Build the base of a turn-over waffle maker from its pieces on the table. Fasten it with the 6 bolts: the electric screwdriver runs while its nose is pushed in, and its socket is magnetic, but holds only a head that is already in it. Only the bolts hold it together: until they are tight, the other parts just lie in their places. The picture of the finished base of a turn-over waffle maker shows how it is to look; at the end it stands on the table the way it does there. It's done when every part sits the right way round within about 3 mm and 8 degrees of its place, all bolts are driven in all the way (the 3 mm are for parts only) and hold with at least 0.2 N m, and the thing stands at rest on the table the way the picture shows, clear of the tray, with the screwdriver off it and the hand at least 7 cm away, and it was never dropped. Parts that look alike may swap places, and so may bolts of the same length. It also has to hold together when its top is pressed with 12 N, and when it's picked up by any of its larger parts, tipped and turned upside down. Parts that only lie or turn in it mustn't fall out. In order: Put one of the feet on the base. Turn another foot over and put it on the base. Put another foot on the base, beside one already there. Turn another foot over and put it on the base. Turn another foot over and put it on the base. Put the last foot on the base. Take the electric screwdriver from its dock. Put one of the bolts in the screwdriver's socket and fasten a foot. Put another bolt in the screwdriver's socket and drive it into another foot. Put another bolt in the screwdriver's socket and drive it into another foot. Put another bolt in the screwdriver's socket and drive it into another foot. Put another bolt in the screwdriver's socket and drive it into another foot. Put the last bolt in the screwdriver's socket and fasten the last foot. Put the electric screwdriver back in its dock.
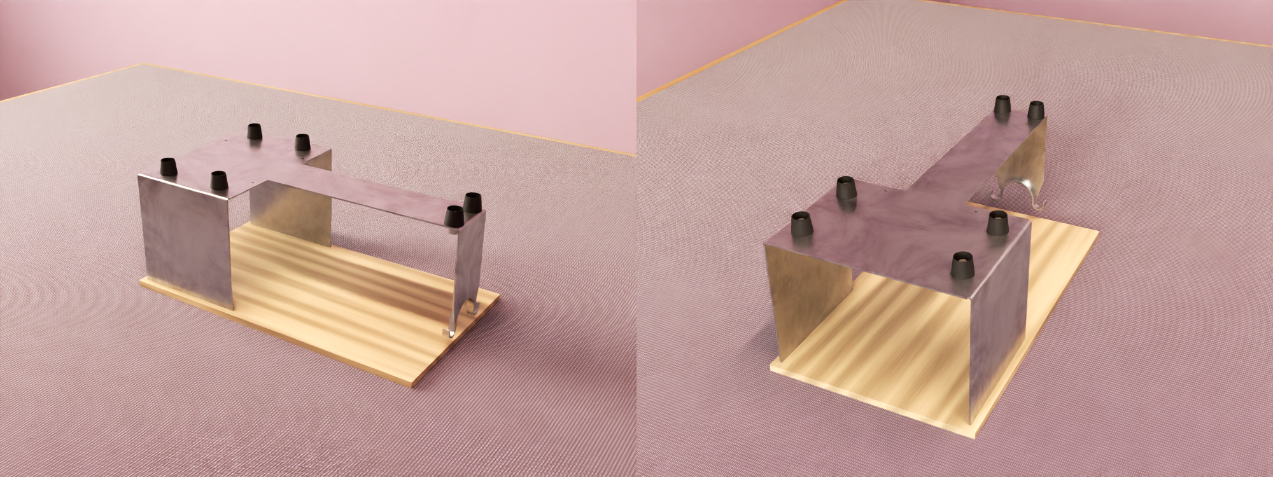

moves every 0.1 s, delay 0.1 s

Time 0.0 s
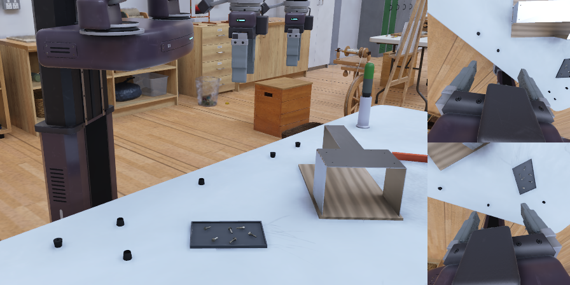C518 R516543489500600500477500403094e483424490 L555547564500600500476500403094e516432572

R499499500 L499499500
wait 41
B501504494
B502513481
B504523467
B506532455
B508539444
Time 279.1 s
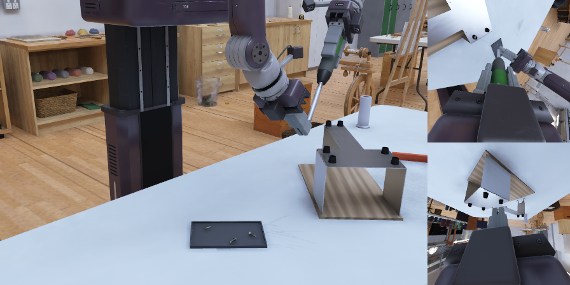C518 R549569481557574535430521569001e505459469 L564537505466574443462433436033e568427549

L498500499
hold
hold
hold
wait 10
L498501499
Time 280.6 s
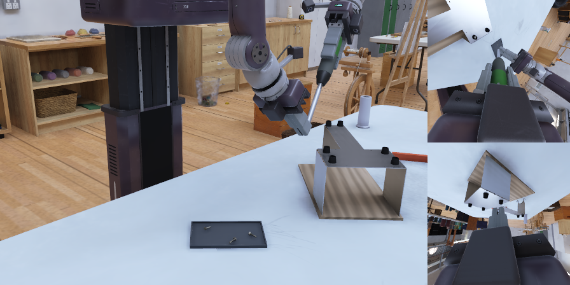C518 R549569481557574535430521569001e505459469 L564538504466575443461434436033e568428549

L497502498
L497502498
L497501498
R500498502
hold
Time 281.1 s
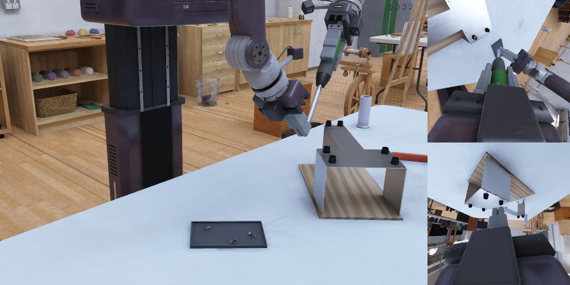C518 R548570480557575535430521569001e505459469 L563538504466575443461434436033e568428548

hold
L499499500
L499497501
L499497502
hold
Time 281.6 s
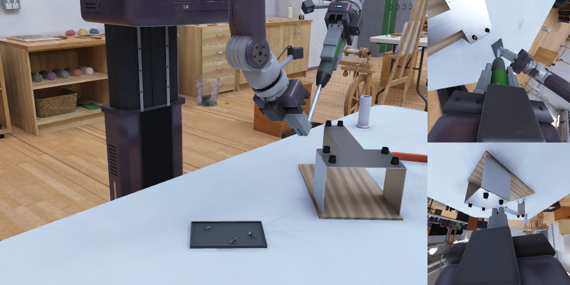C518 R549570481557574535430521569001e505459469 L564538504466575443461434436033e568428548

hold
L499498500
hold
hold
hold
hold
hold
hold
hold
hold
hold
L499498501
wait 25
R499499500500500500514
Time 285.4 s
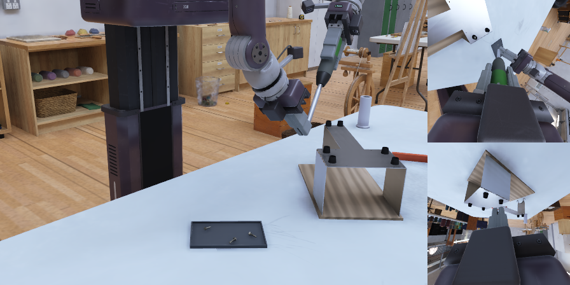C518 R549569481557574535430521569001e505459469 L564538504466575443461434436033e568428548

R499500501500500500508
hold
L499498501
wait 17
R498499499
R491498493499500501500 L501495499503500498500
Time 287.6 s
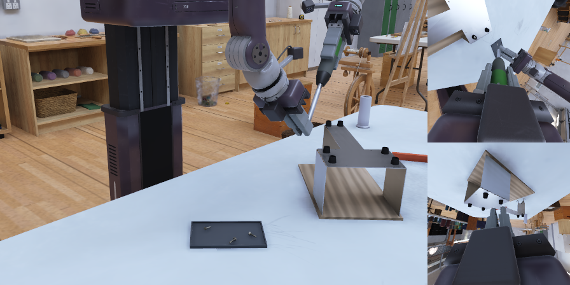C518 R549570481557574535430521569009e505459469 L564538504466574443462433436033e568428549

R482498486499500503500 L502492495507500496500
R472507477497499510500 L500494484513500492500
R465519470494498518500 L498498473519500488500
R465525470493498520500 L498499468520500487500
R468524472494498520500 L499499469518500488500
